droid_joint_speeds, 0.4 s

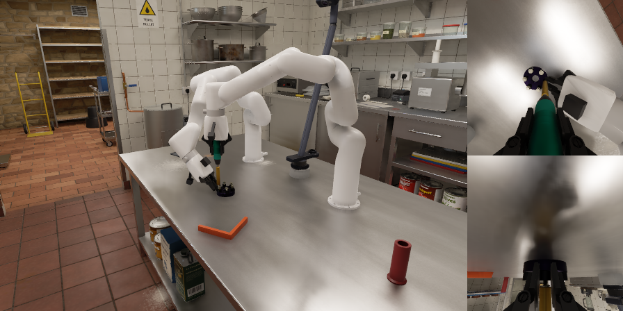R joints 2 32 17 115 38 57 43, 455 -66 35, -42 54 -73, -79 -61 0, 16. L joints 26 15 20 103 -6 63 99, 441 -48 202, 0 0 -100, 76 -65 0, 33. Camera 1022 1076 584, -48 -82 -31, -86 51 -2

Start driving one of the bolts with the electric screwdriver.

[0.00, 0.00, 0.00, 0.00, 0.00, 0.00, 0.00, 1.00, 0.00, 0.00, 0.00, 0.04, 0.00, -0.03, 0.00, 1.00]
